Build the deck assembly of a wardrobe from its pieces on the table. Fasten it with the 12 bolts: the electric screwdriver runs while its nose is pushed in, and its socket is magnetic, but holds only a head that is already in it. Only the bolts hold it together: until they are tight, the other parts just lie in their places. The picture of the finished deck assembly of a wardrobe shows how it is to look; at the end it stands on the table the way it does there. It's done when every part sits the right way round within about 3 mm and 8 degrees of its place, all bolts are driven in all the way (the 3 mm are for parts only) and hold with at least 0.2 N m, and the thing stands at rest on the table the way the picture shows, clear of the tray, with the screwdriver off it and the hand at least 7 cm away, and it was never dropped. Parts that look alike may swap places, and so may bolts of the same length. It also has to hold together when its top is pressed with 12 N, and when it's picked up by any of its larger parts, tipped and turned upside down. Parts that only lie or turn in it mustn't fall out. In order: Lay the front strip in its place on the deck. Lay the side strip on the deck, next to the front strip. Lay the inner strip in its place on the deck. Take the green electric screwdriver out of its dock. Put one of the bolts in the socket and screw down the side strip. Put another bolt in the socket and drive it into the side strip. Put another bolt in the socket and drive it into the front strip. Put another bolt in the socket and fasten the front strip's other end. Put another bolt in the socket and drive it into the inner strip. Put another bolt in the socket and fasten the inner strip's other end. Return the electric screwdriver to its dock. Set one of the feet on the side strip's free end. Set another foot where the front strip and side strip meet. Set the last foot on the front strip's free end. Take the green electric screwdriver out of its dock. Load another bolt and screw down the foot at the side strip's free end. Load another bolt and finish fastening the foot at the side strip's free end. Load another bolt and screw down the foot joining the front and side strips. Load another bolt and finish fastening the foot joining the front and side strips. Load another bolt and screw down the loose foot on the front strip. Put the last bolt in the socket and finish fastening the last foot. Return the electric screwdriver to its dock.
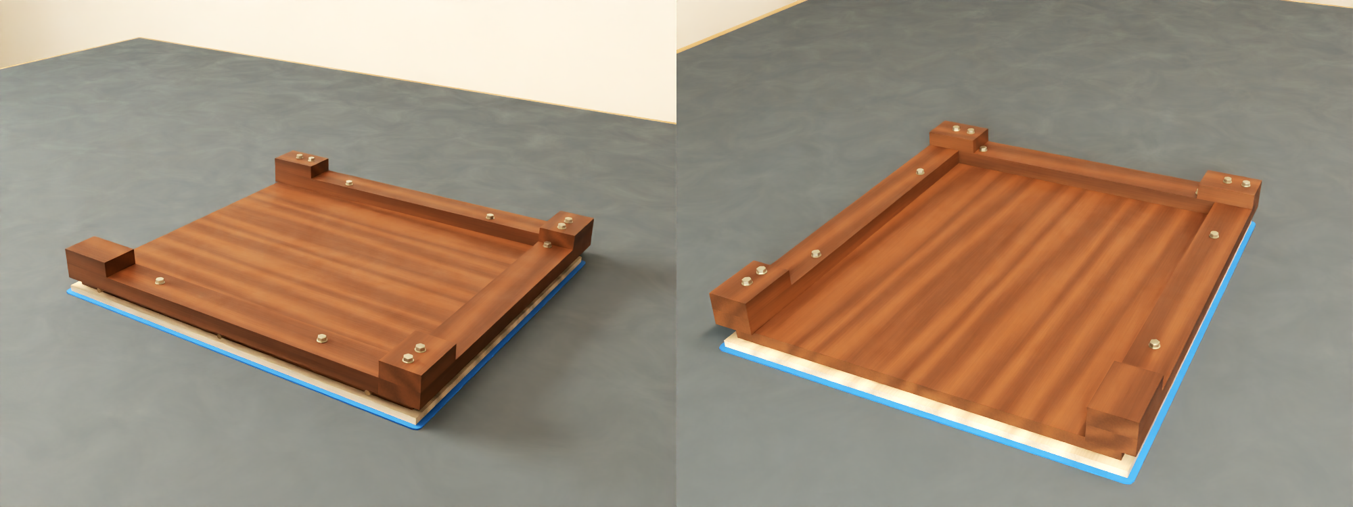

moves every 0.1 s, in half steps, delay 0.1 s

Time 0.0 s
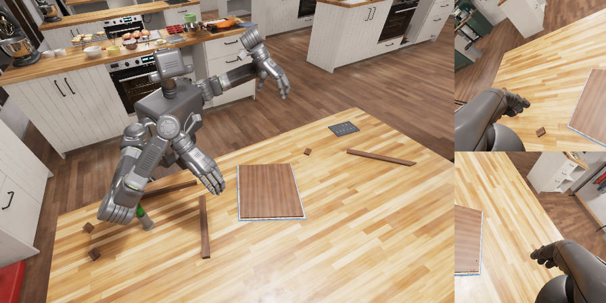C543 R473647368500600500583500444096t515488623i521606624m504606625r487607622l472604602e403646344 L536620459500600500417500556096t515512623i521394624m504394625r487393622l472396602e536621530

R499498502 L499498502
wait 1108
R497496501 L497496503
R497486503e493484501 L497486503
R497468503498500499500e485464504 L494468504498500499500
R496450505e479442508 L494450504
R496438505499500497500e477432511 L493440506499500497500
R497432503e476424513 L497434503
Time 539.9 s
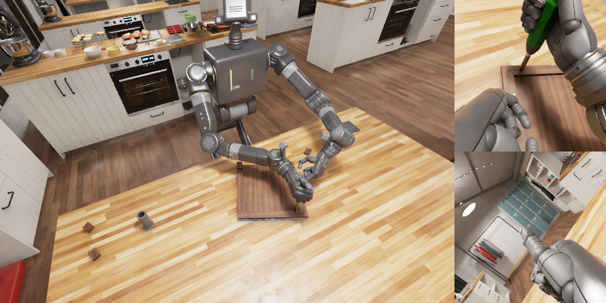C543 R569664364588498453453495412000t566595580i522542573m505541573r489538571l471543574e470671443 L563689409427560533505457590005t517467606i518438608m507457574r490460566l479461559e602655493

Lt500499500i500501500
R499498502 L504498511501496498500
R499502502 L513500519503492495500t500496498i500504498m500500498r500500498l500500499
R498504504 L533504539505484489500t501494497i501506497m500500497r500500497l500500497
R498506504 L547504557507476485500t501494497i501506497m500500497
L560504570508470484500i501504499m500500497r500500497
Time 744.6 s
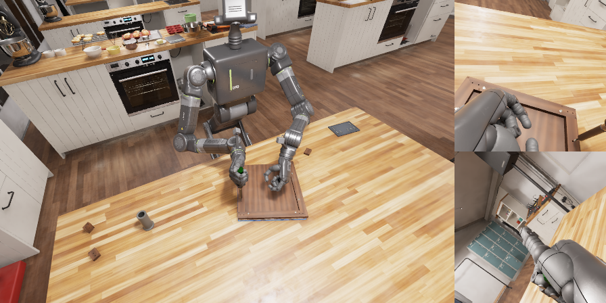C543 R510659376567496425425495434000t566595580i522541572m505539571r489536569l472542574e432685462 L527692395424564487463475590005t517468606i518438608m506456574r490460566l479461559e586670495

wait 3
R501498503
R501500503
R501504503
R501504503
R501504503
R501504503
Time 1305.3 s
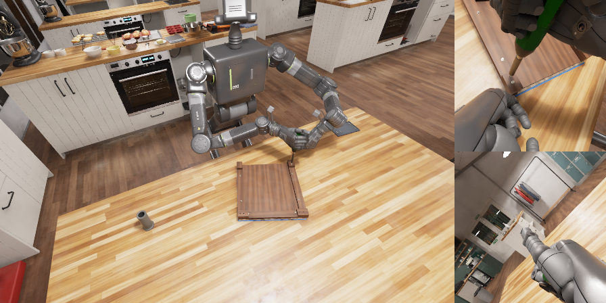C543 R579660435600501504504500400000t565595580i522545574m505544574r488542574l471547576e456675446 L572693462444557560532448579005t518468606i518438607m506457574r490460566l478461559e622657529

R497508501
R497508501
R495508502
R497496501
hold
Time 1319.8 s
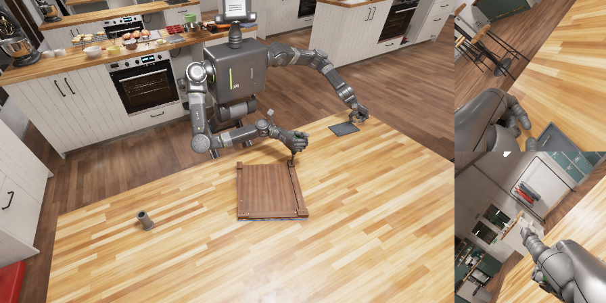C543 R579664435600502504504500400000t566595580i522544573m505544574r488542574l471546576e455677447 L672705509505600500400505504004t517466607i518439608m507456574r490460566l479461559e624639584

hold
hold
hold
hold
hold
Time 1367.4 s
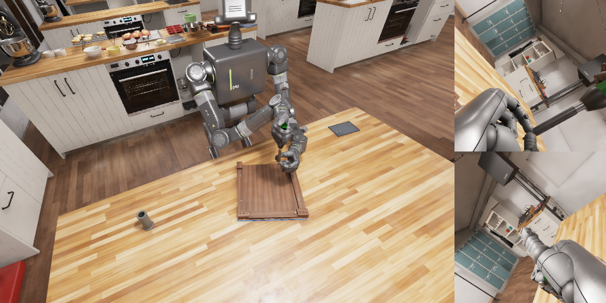C543 R549625392554502416416499446000t565595580i522544573m505543573r489541573l471545575e482672450 L538670405408482464464501593000t518461606i519446607m506455563r490457556l478458551e572691521

Lt500505500i499494500m500501505r500502503l500500503
Lt500504501m500502507r500502506l501502505
Lt500503501m500502508r500501504l501503506
Lm500500505r500500503l500501503
Re496494494 L499500502m500500502r500500502l500500502
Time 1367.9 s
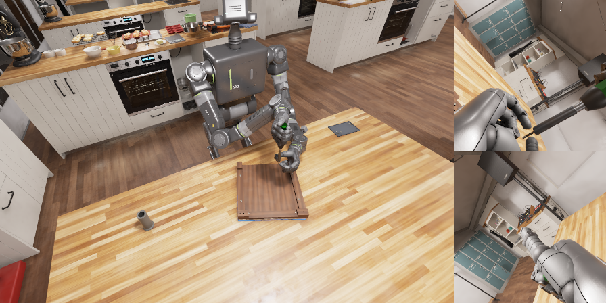C543 R549625392553501415416499447000t565595580i522544573m505543573r489541573l471545575e482672450 L538670405408482464464501593004t518467606i518439607m506457570r490459561l479460556e572691521

L502500501m500500502l500500502e506498501
R497494501e495490487 L509502504m500500502r500500502
R499492502 L520502509r500500502
R500488500 L532506508503500495500r500500502l501500501
R506488496502496501500 L540508505507498490500r500500502
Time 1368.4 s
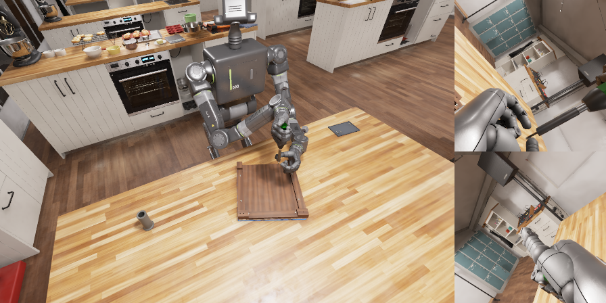C543 R548625392553501415415499447000t565595580i522544573m505543573r489541573l471545575e481670448 L540671406408482464464501593005t518468606i518439607m506457574r490459564l478460559e574691522

R516500483502488501500 L541514492514498484500
R528514469500480500500 L539518483519498478500r500501501
R537536453500472500500 L539520474523498473500l500501500
R546552444500466500500e463504485 L538522471525496470500
R550560439502462501500 L536522470526496468500
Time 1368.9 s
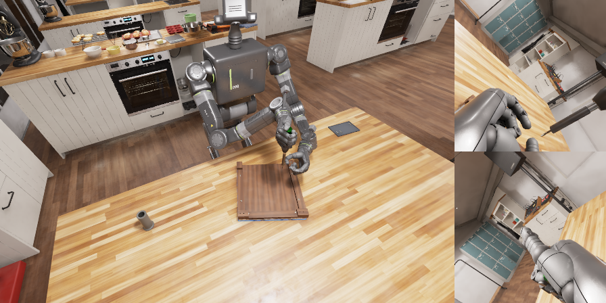C543 R554627387563501422422499437000t565595580i522544573m505543573r489541573l471545575e479670447 L549676403407499462462496593005t518468606i518439607m506457574r490460566l479461559e587686521

R553558436502462501500 L534520469526496468500
R555556437502462501500 L534520469526496468500
R555558437500462500500e484480477 L533520467527496470500
R551560442500464500500 L533520467528496469500
R544558448500468500500 L533520467526496468500
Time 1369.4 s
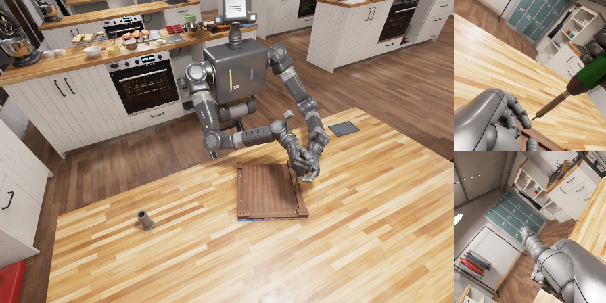C543 R569642372583501444444499417000t565595580i522544573m505543573r489541573l471545575e474669443 L558683395412530463457486589005t518468606i518439607m506457574r490460566l479461559e599675512

R533556462501474503500 L533520467526498468500e511452448
R522550475501482503500r500500497 L533520467525498470500
R509536489 L532520464525496470500
R503524497 L530522463528496469500
R500510500 L531520466526496468500
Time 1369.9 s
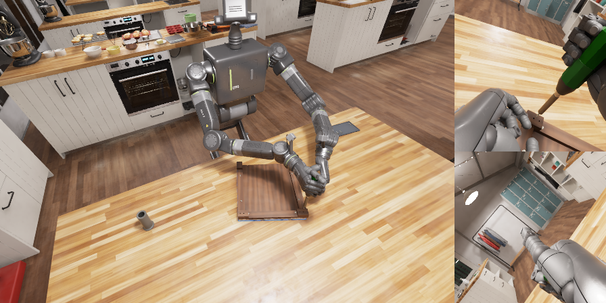C543 R577655364592501461461499408000t565595580i522544573m505543573r489541573l471545575e474666441 L567689387424558470451479585005t518468606i518439607m506457574r490460566l479461559e601664500

L529518469524496471500
L522514477517498477500
L514508484512498483500
L507504494507498490500
hold
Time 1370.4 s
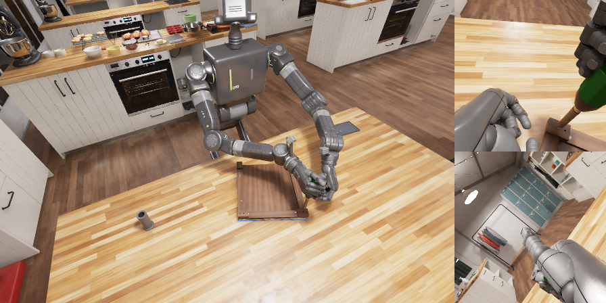C543 R577657363592502461461499408000t565595580i522544573m505543573r489541573l471545575e475667442 L574695380439577480444476580005t518468606i518439607m506457574r490460566l479461559e596654488

hold
hold
hold
hold
hold
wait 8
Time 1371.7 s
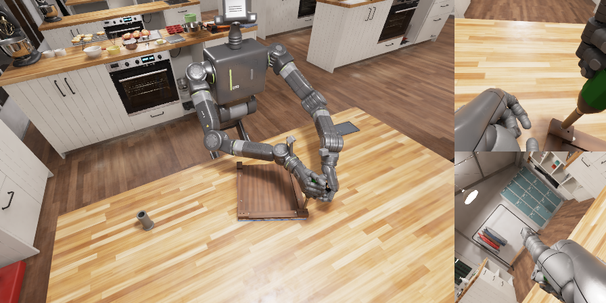C543 R577657363592502461461499408000t565595580i522544573m505543573r489541573l471545575e475667441 L574695380440578481443476579005t518468606i518439607m506457574r490460566l479461559e595654488

hold
hold
hold
hold
hold
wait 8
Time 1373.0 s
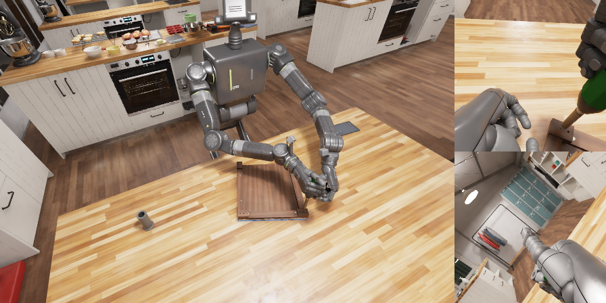C543 R577657363592502461461499408000t565595580i522544573m505543573r489541573l471545575e475667441 L574695380440578481443476579005t518468606i518439607m506457574r490460566l479461559e595654488

hold
hold
hold
hold
hold
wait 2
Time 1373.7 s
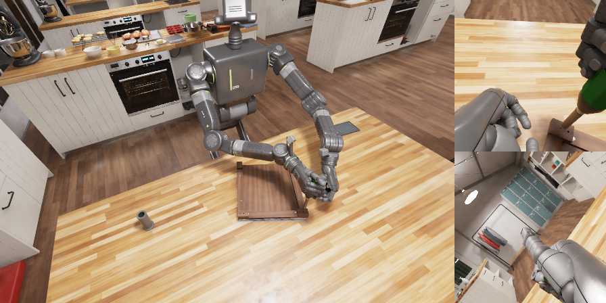C543 R577657363592502461461499408000t565595580i522544573m505543573r489541573l471545575e475667441 L574695380440578481443476579005t518468606i518439607m506457574r490460566l479461559e595654488

hold
hold
hold
hold
hold
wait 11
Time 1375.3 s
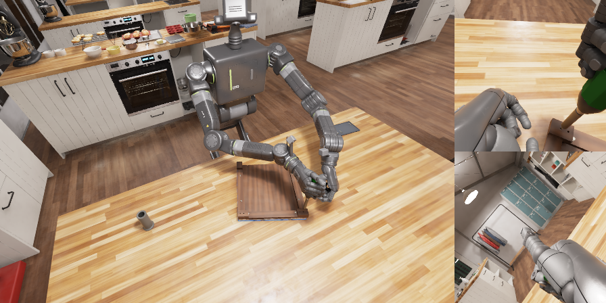C543 R577657363592502461461499408000t565595580i522544573m505543573r489541573l471545575e475667441 L574695380440578481443476579005t518468606i518439607m506457574r490460566l479461559e595654488

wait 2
R497498501
R496498498
R497498497
R496498498
R497500501
R497504501
R499504502
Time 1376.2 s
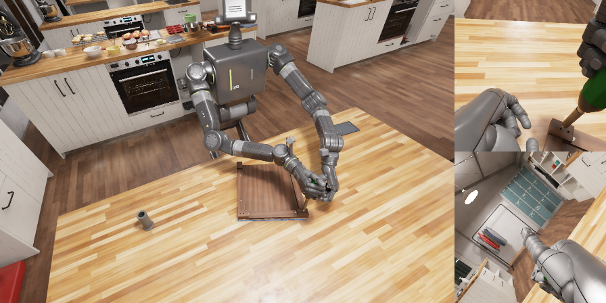C543 R576657363592502461461499408000t565595580i522544573m505543573r489541573l471545575e475667441 L574695380440578481443476579005t518468606i518439607m506457574r490460566l479461559e595654488

R499502502
R499502502
R499502502
R499504502
R499504502
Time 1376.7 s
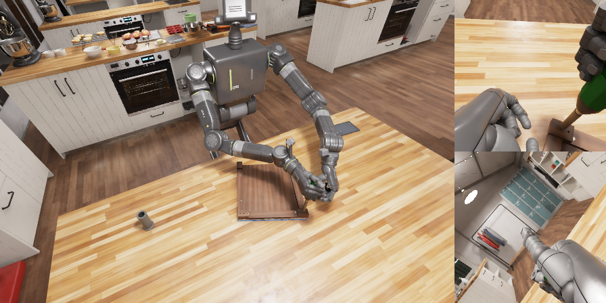C543 R576659363592502461461499408000t565595580i522544573m505543573r489541573l471545575e475667442 L574695380440578481443476579005t518468606i518439607m506457574r490460566l479461559e595654488

R499506502
R498506504
R498508504
R499508502
R499508502
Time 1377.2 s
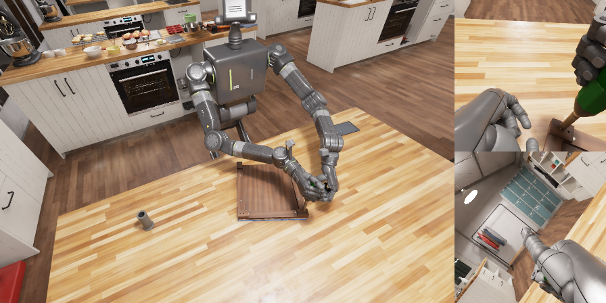C543 R576661363592502461461499408000t565595580i522544573m505543573r489541573l471545575e475668443 L574695380440578481443476579005t518468606i518439607m506457574r490460566l479461559e595654488

R499508502
R499496502
hold
hold
hold
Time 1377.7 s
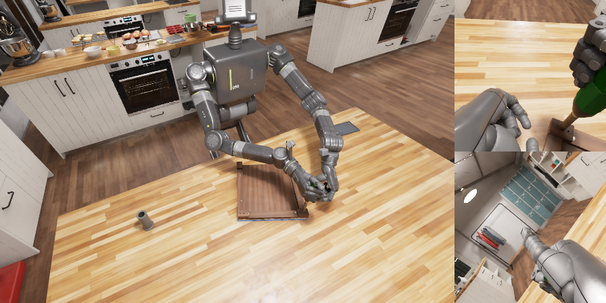C543 R577662363592502461461499408000t565595580i522544573m505543573r489541573l471545575e476668443 L574695380440578481443476579005t518468606i518439607m506457574r490460566l479461559e595654488

hold
hold
hold
hold
hold
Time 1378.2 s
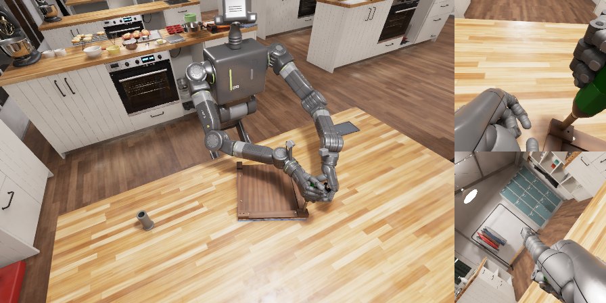C543 R577662363592502461461499408000t565595580i522544573m505543573r489541573l471545575e475668443 L574695380440578481443476579005t518468606i518439607m506457574r490460566l479461559e595654488

hold
hold
hold
hold
hold
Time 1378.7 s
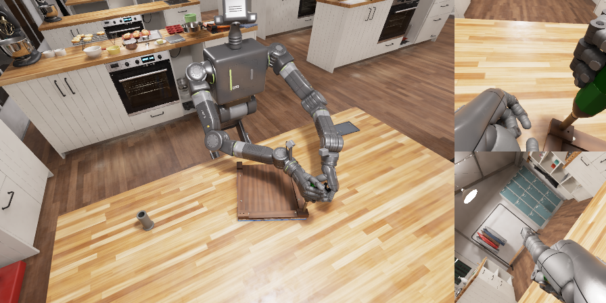C543 R577662363592502461461499408000t565595580i522544573m505543573r489541573l471545575e475668443 L574695380440578481443476579005t518468606i518439607m506457574r490460566l479461559e595654488

hold
hold
hold
hold
hold
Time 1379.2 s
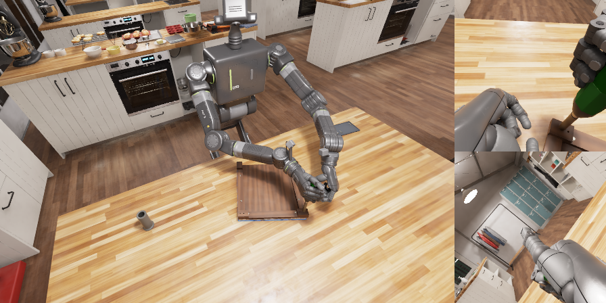C543 R577662363592502461461499408000t565595580i522544573m505543573r489541573l471545575e475668443 L574695380440578481443476579005t518468606i518439607m506457574r490460566l479461559e595654488

hold
hold
hold
hold
hold
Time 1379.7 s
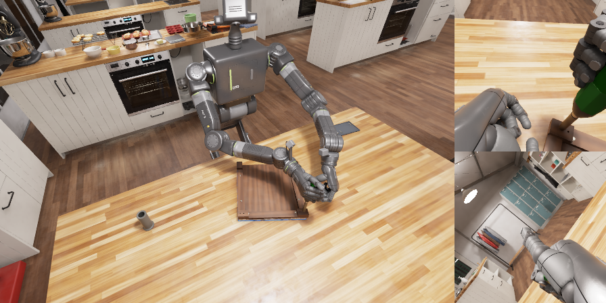C543 R577662363592502461461499408000t565595580i522544573m505543573r489541573l471545575e475668443 L574695380440578481443476579005t518468606i518439607m506457574r490460566l479461559e595654488

hold
hold
hold
hold
hold
